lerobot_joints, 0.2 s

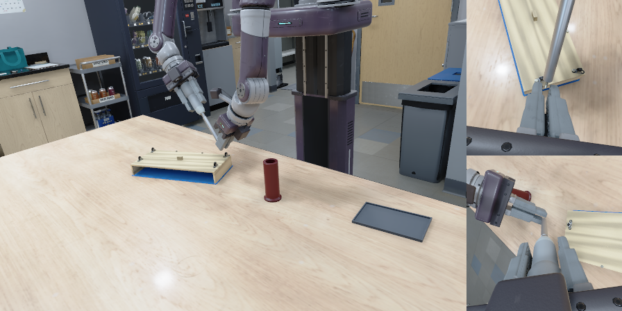R joints 1 35 61 65 70 43 -99, 435 -49 233, 2 64 -76, 58 -63 -51, 36. L joints 1 68 36 66 77 41 15, 434 54 126, -1 -64 -77, -100 1 0, 8. Torso joints 907. Base. Camera 1031 804 487, -59 -70 -39, -73 67 -10
{"right_j1.pos": 0.6, "right_j2.pos": 34.9, "right_j3.pos": 60.8, "right_j4.pos": 65.2, "right_j5.pos": 69.9, "right_j6.pos": 42.9, "right_j7.pos": -98.6, "right_grip.pos": 38, "left_j1.pos": 1.3, "left_j2.pos": 67.5, "left_j3.pos": 36.4, "left_j4.pos": 66.2, "left_j5.pos": 77.0, "left_j6.pos": 41.1, "left_j7.pos": 15.1, "left_grip.pos": 9, "t1.pos": 907.0, "forward.pos": 0.0, "left.pos": 0.0, "turn_left.pos": 0.0}

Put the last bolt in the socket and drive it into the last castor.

{"right_j1.pos": 1.6, "right_j2.pos": 33.7, "right_j3.pos": 60.5, "right_j4.pos": 66.3, "right_j5.pos": 68.5, "right_j6.pos": 43.4, "right_j7.pos": -98.1, "right_grip.pos": 0, "left_j1.pos": 2.9, "left_j2.pos": 67.2, "left_j3.pos": 36.2, "left_j4.pos": 66.7, "left_j5.pos": 75.4, "left_j6.pos": 41.4, "left_j7.pos": 15.0, "left_grip.pos": 10, "t1.pos": 907.1, "forward.pos": 0.0, "left.pos": 0.1, "turn_left.pos": 0.0}
